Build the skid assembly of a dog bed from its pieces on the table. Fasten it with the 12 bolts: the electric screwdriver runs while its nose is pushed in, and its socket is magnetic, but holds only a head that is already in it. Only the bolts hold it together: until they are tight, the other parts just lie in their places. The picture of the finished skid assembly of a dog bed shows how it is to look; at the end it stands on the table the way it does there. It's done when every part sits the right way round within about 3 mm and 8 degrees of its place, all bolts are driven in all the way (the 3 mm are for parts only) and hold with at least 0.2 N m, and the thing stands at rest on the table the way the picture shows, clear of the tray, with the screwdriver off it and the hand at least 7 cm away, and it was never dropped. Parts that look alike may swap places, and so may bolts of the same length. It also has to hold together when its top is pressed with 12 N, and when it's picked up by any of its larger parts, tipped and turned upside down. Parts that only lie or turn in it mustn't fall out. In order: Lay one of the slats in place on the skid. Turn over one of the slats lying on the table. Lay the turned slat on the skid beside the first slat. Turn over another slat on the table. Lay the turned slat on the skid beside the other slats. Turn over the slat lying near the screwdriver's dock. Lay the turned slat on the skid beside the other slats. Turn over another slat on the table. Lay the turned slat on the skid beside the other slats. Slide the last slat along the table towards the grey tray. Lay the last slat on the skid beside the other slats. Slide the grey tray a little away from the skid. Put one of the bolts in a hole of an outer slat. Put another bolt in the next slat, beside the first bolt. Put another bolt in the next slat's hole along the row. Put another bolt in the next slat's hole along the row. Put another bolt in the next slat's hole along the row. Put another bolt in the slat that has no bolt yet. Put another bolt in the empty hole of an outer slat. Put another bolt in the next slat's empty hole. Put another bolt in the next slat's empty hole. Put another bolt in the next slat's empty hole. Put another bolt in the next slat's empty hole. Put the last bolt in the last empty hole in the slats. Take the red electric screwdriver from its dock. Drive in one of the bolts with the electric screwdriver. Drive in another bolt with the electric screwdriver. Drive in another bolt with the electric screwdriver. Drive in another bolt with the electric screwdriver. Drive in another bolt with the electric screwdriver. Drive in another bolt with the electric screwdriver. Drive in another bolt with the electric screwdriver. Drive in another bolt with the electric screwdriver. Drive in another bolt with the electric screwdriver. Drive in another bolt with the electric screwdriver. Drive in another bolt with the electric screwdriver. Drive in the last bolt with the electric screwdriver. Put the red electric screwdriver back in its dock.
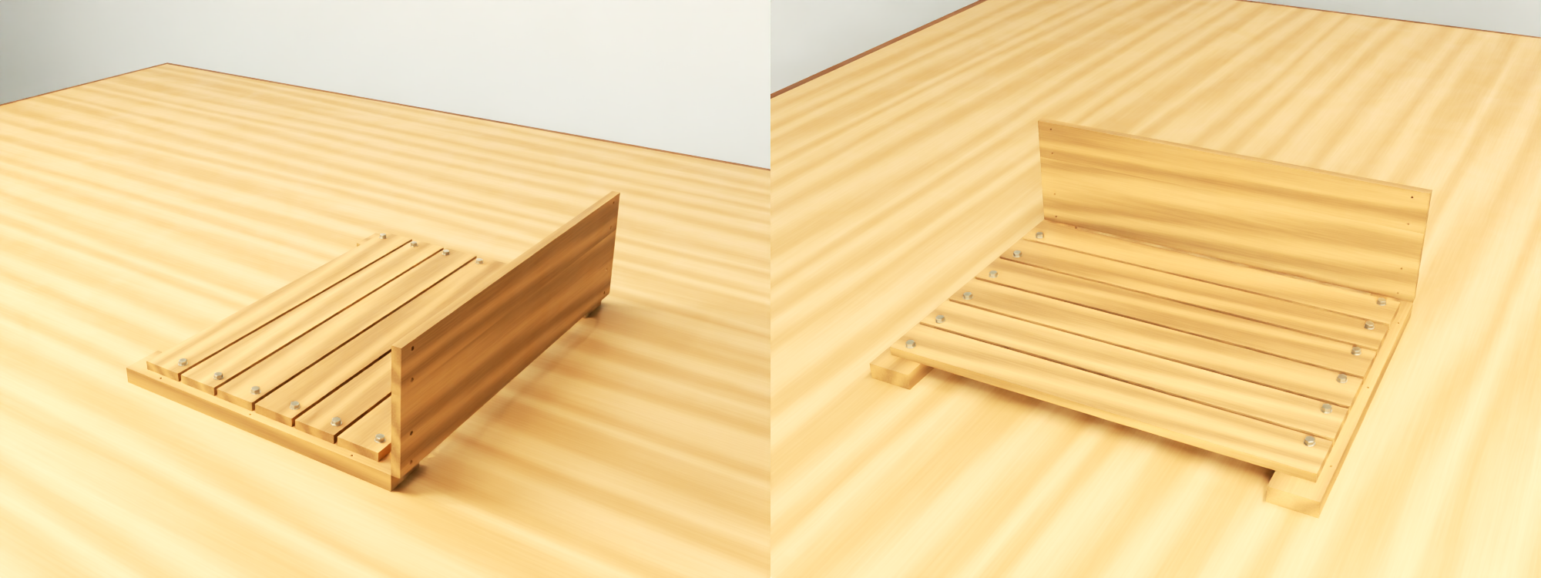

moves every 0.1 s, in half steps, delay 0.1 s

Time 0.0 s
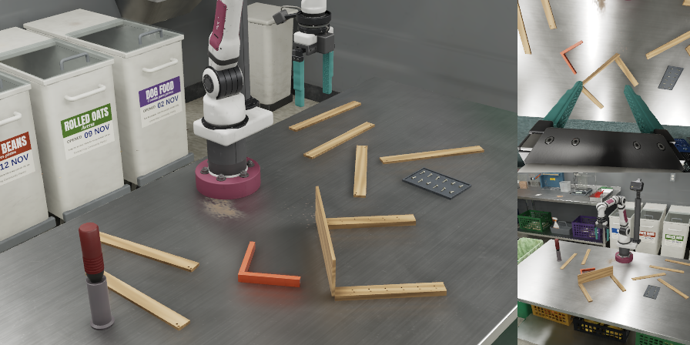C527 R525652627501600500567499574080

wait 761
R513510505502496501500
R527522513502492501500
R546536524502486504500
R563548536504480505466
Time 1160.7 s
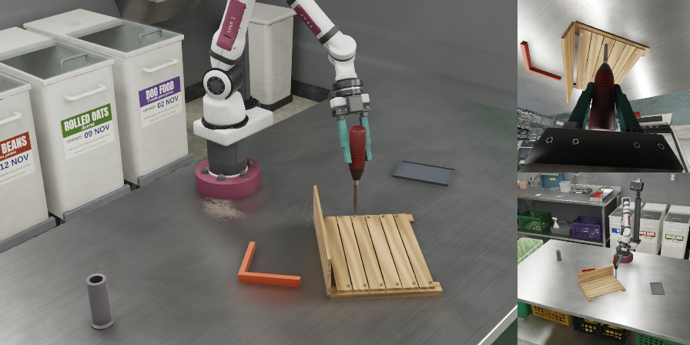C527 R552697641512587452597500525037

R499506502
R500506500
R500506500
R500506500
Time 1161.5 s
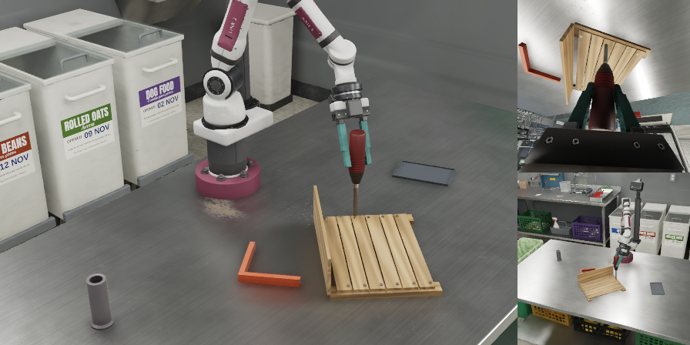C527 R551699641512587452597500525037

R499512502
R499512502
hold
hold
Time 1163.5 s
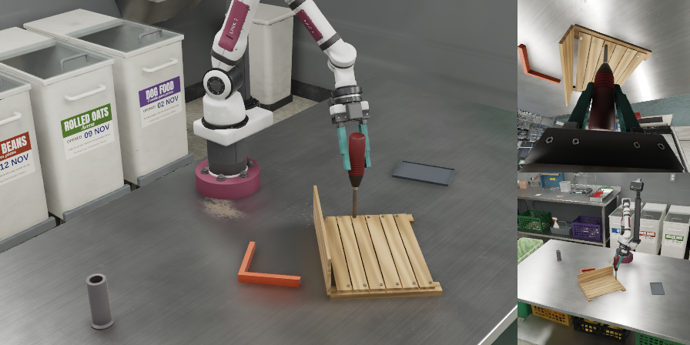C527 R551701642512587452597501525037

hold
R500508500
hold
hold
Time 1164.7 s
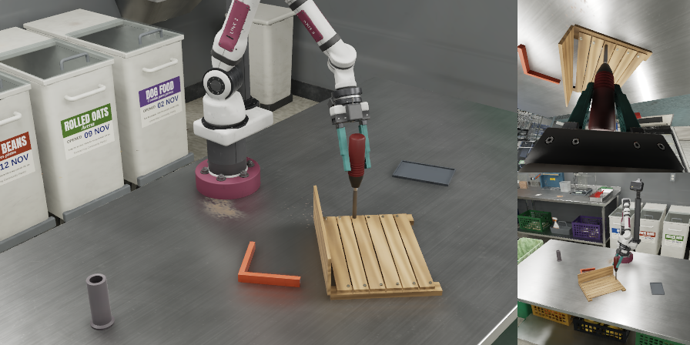C527 R551701642512587452597501525037

hold
hold
hold
hold
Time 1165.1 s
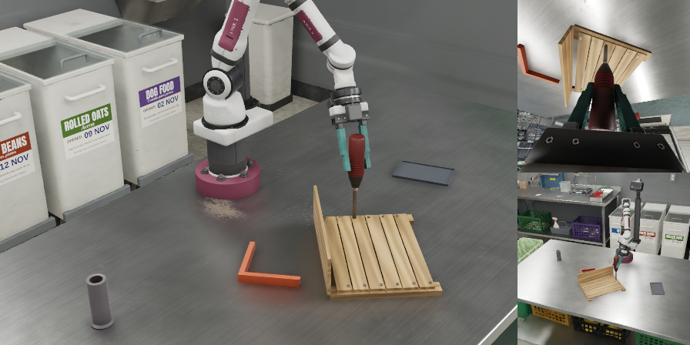C527 R551702642513587453597500526037

hold
hold
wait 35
R503502499
R503500499
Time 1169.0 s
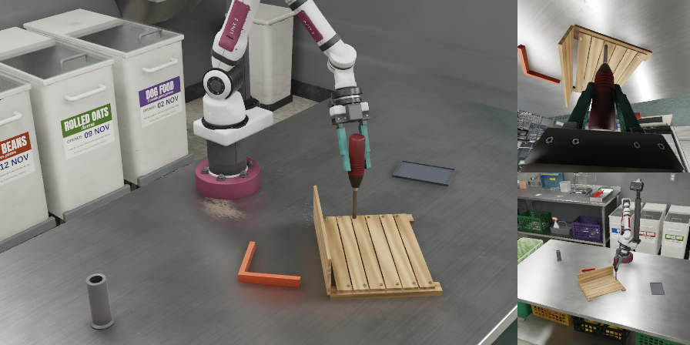C527 R551702642512587452597500525037

R509500500498500503500
R519500504497500510500
R527502506494500515500
R533504507494498519500
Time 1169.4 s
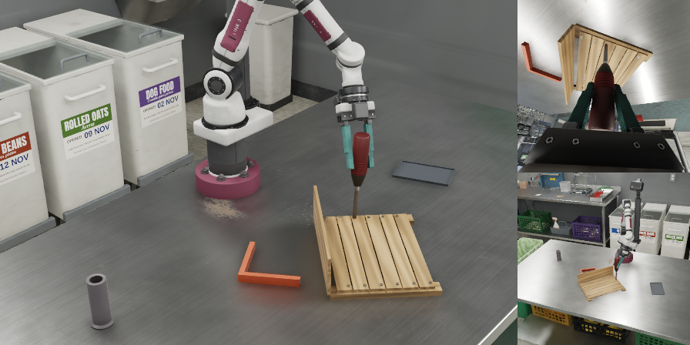C527 R554701642505587451597508524037

R537506507494498522500
R537508507494498522500
R537510507493498521500
R535510508493498521500
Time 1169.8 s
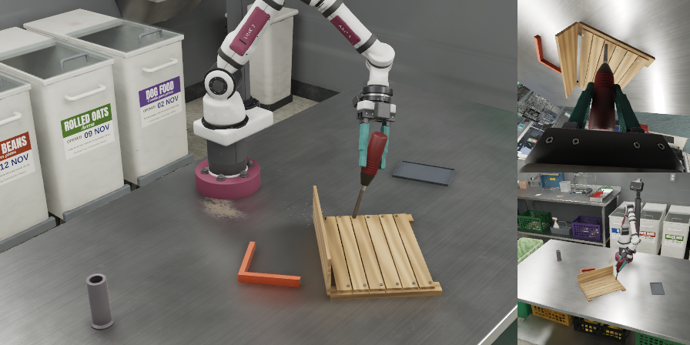C527 R559702644489584447594526523037

R528508507496498516500
R520504505497498510500
R514496503
R507486499500498496500
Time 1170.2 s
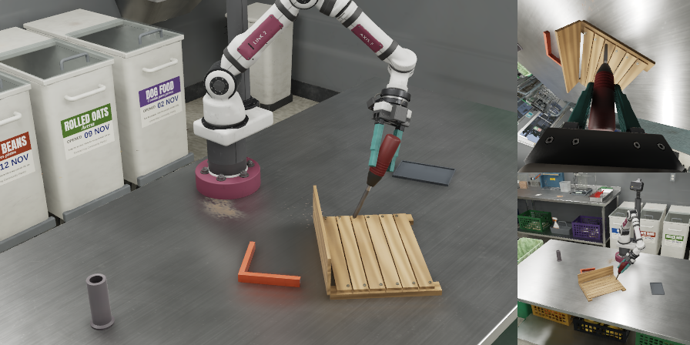C527 R565703645477579444588542522037

R494478499502500492500
R479476497503502486500
R459476495504504477500
R441474490507506472500
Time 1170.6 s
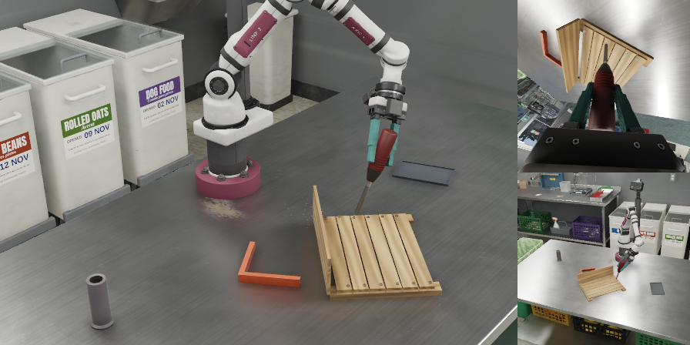C527 R563700645484582445591533523037

R431478488508506470500
R430486490508506470500
R439492491506506473500
R451498493505506480500
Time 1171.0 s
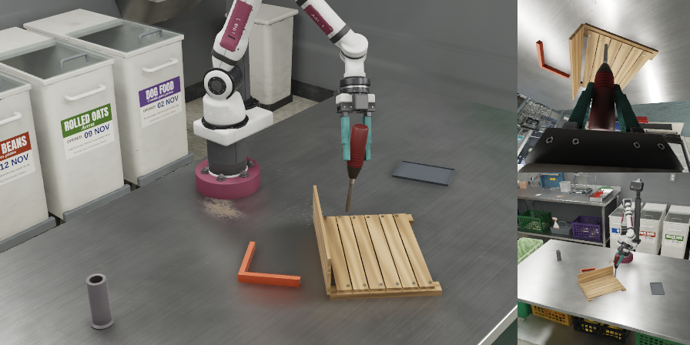C527 R549696642502586450597510521037

R466500495503504486500
R480500498502502492500
R491498500
hold
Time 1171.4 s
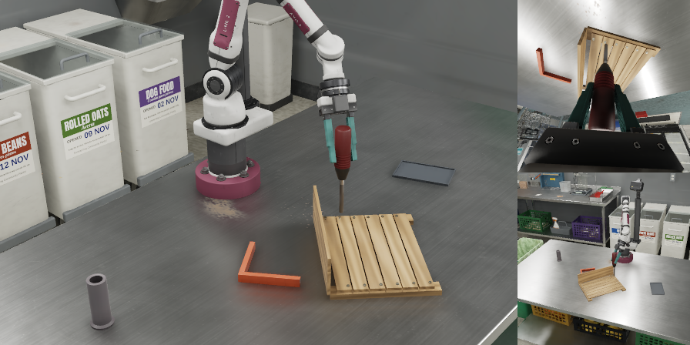C527 R543696641509587451598500519037

hold
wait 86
R500500500
R497502501
R497504501501500498500
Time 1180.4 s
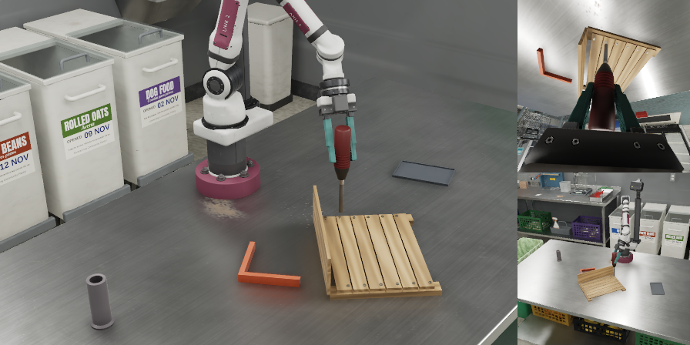C527 R543696641509587451598500519037

R497504501
R497506501
R499506502
R500506500
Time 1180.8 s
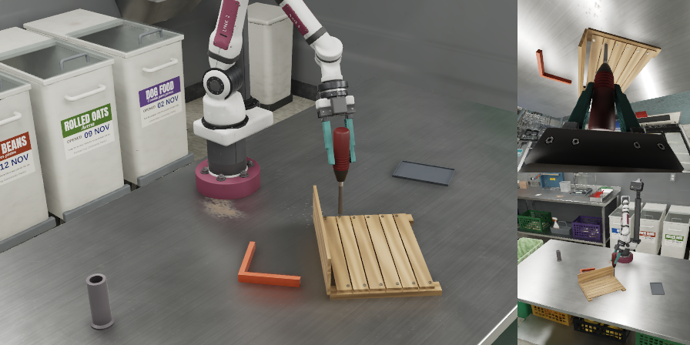C527 R542697641510587452598499519037

R500506500
R500506500
R500506500
R500510500
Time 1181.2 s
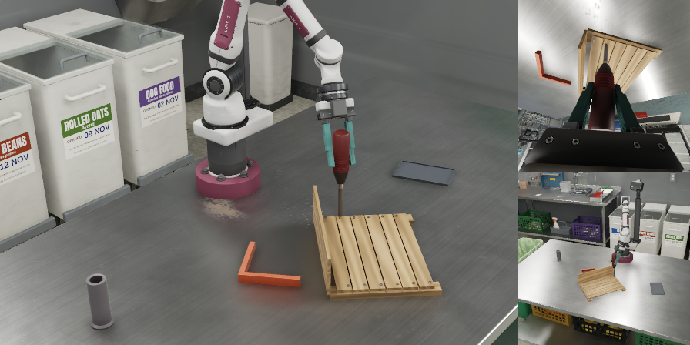C527 R542699641510587452598500519037

R500512500
R500512500
hold
R500512500
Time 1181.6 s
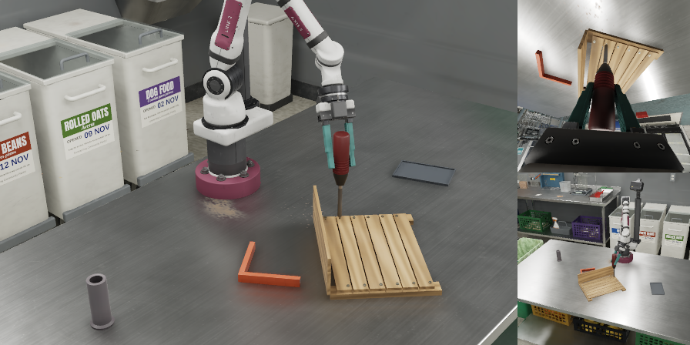C527 R542700641509587451598501519037

hold
hold
hold
R501506498
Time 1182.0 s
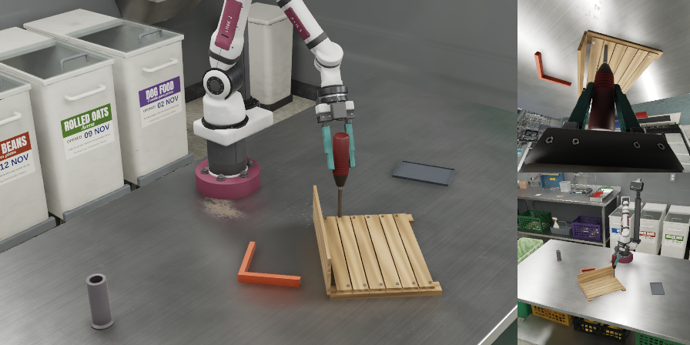C527 R542700641509587452598500519037

hold
hold
R500506500
hold
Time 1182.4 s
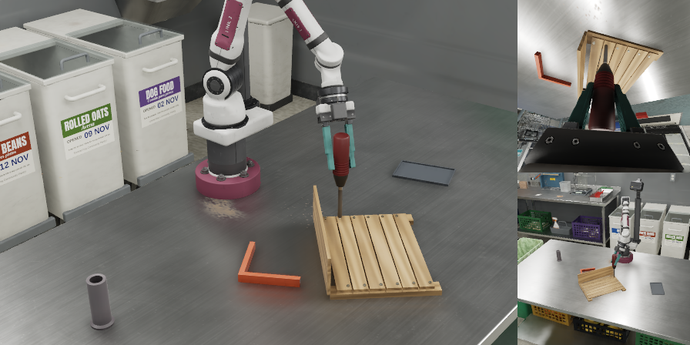C527 R542701641509587452598500519037

hold
R501506498
hold
hold
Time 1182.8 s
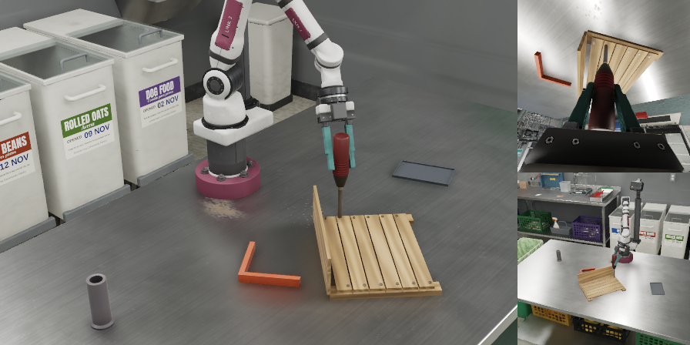C527 R542701641509587452598500519037

R500506500
hold
hold
R501506498
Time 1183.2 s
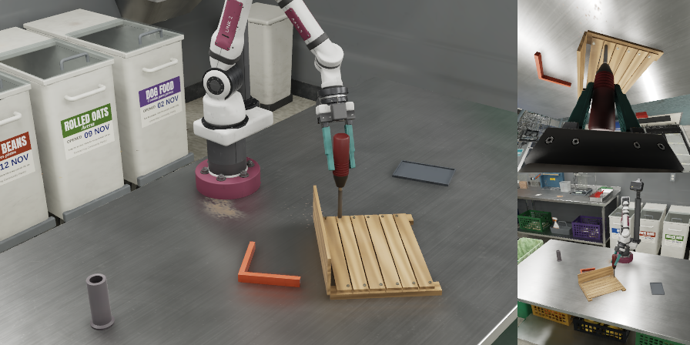C527 R542701641509587451598500519037

hold
hold
R500506500
hold
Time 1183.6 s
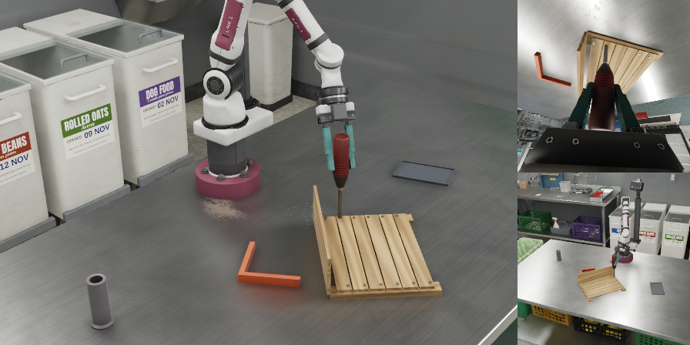C527 R542701641509587452598500519037

R501506498
R501506498
hold
hold
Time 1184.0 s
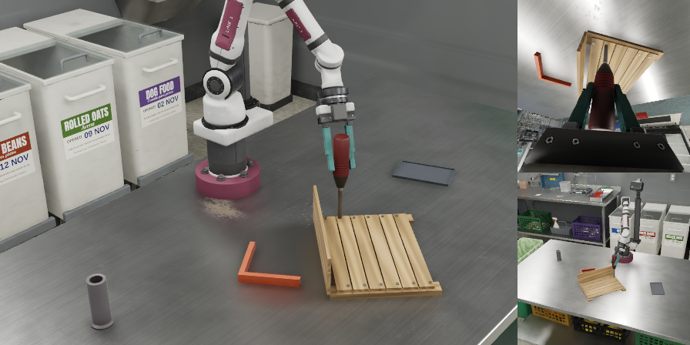C527 R542701641509587452598500519037

R500506500
hold
R501506498
R501506498
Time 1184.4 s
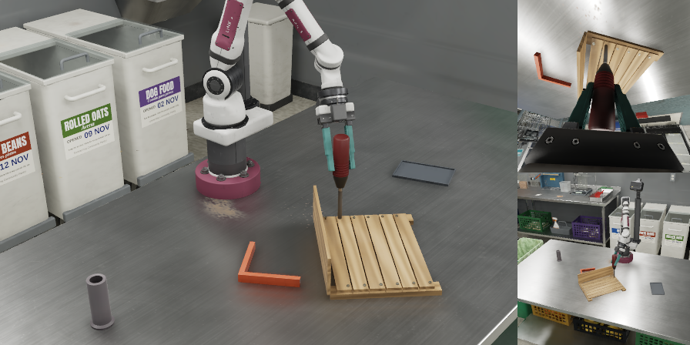C527 R542701641509587451598500519037

hold
hold
hold
hold
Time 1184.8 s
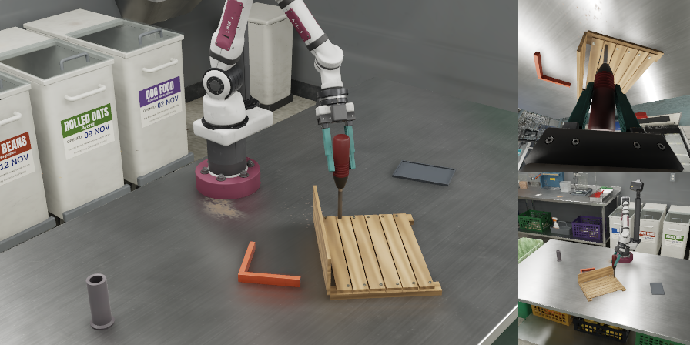C527 R542701641509587452598500519037

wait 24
R500502500
R503500499500500500500
R511500501499500506500
R520500502498500512500
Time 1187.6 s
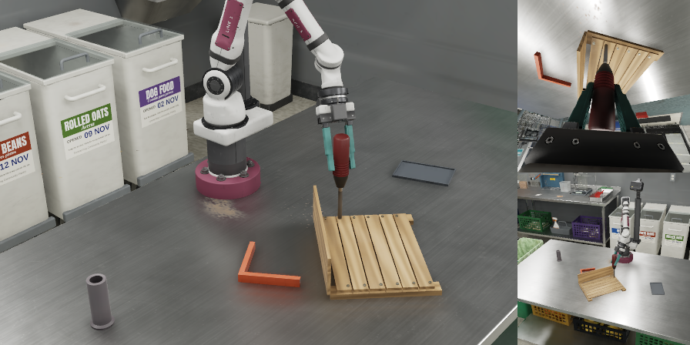C527 R542701641509587452598501519037

R528502504496500519500
R534506505495498520500
R537508507494498522500
R538510506495498525500
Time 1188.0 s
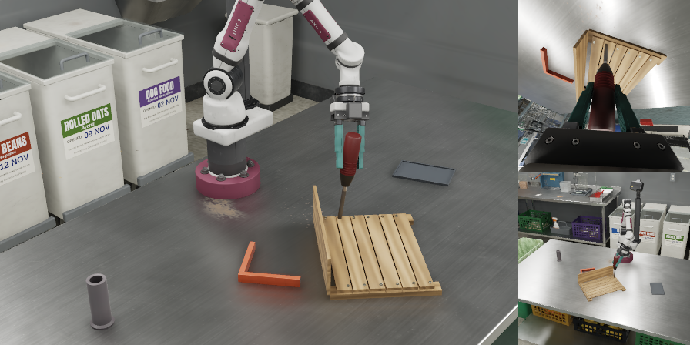C527 R547701642495586449597516518037

R535510506496498523500
R531510506495498520500
R525508505497498514500
R520502502498500508500
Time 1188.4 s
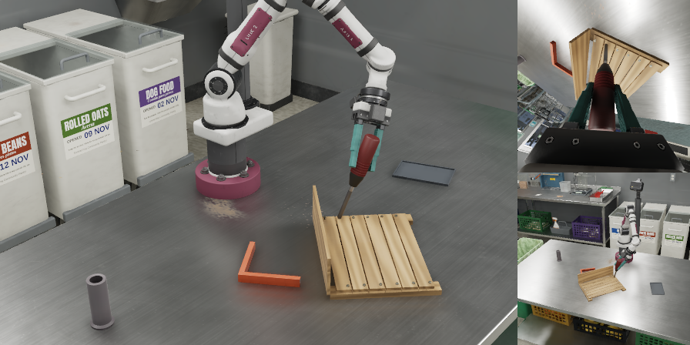C527 R554703644478581446591537518037

R512494502
R504486500500498496500
R489478499500500491500
R476476498503502483500
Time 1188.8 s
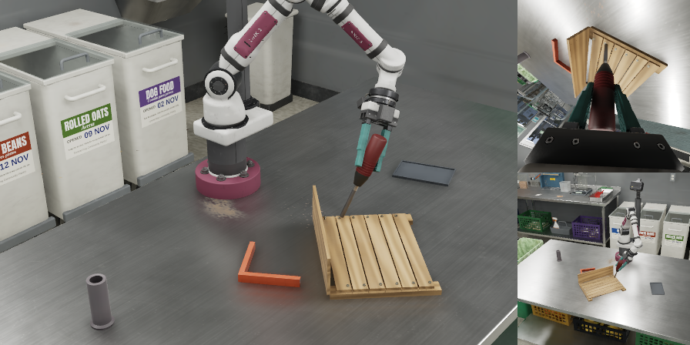C527 R557703644475580445590540517037

R456474496505504475500
R439476493505506471500
R430480490505508471500
R430488490505508471500
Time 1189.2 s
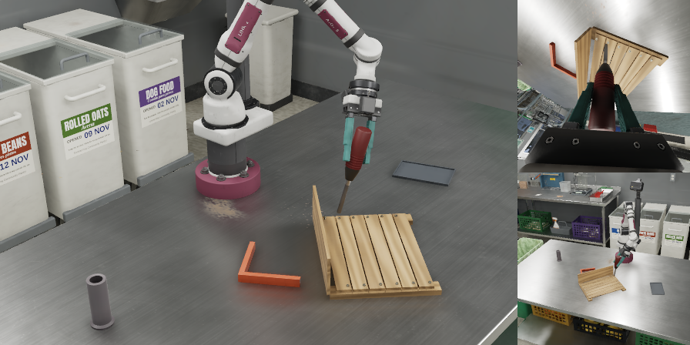C527 R548697643489584447596523517037

R440496492505506475500
R455498495505506480500
R470498499502504488500
R482498499501502494500
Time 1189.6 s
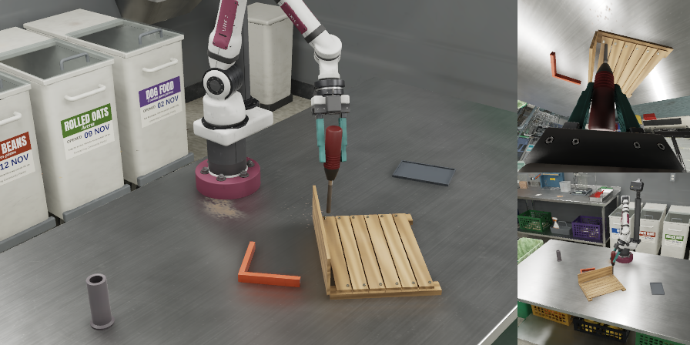C527 R536696641503587451599503513037

hold
R498498499501500498500
hold
hold
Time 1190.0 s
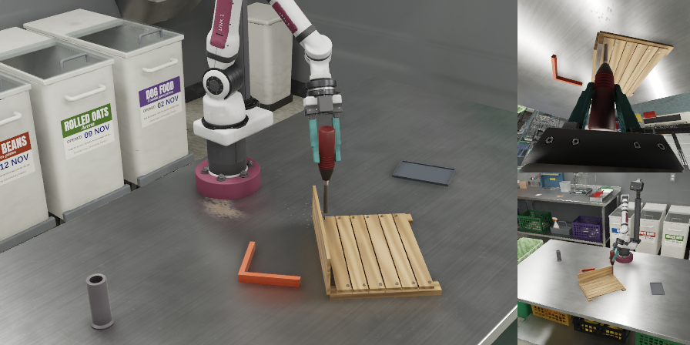C527 R534696641506587452599500512037

hold
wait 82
R497500501
R497504501
R497504501
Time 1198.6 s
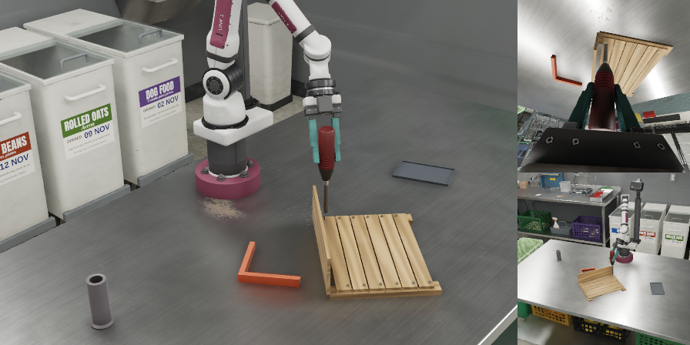C527 R534696641506587452599500512037

R497504501
R498506499
R500506500
R500506500
